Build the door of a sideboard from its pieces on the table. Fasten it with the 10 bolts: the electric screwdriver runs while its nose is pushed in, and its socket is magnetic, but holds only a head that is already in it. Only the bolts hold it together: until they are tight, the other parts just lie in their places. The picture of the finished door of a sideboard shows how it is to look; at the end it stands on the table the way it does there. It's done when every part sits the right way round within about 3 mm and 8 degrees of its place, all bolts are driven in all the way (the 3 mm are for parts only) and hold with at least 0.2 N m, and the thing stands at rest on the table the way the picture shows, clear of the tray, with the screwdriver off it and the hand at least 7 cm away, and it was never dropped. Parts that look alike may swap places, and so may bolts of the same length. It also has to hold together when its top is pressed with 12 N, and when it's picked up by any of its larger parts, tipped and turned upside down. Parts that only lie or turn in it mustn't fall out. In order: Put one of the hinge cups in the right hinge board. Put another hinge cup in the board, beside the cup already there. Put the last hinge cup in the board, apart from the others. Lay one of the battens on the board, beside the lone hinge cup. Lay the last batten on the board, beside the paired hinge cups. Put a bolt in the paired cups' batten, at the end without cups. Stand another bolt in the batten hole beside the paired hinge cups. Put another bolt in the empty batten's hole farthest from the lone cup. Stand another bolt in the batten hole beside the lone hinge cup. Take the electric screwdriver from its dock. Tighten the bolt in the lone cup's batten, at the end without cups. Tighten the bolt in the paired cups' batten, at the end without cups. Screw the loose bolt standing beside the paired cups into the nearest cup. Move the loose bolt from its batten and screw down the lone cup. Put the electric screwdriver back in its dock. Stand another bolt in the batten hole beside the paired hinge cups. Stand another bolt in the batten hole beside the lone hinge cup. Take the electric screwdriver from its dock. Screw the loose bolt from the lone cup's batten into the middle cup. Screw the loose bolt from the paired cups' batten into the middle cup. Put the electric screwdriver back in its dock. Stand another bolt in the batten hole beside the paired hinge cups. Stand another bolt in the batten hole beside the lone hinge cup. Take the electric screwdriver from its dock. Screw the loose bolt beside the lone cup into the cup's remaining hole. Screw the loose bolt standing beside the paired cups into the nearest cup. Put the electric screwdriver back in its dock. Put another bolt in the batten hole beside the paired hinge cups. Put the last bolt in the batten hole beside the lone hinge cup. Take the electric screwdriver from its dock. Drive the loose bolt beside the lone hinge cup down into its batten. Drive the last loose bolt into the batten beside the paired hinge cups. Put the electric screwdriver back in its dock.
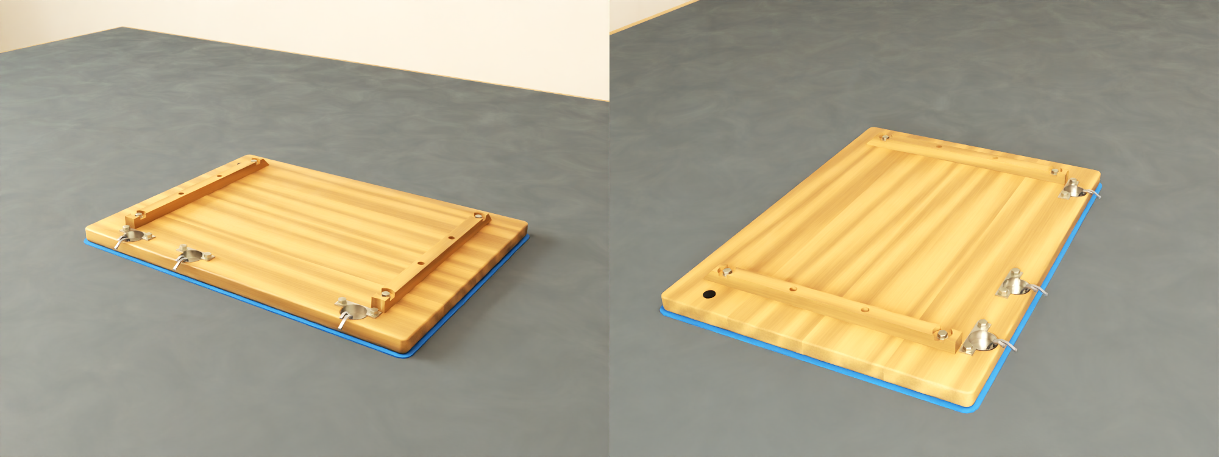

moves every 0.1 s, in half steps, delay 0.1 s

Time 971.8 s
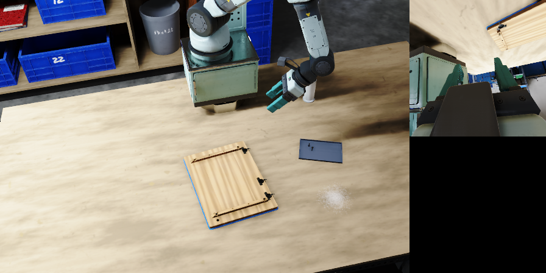C545 R542752539435576504492499400064e545635552

R572454561498500457500
R574456563498500457500
R570460564499500461500
R569462568499500461500
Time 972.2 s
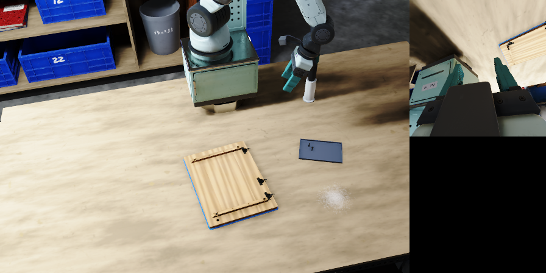C545 R557742552462592502493499400064e534622564

R570462572497500462500
R571466574498502464500
R566470571499502469500
R564474569500500473500
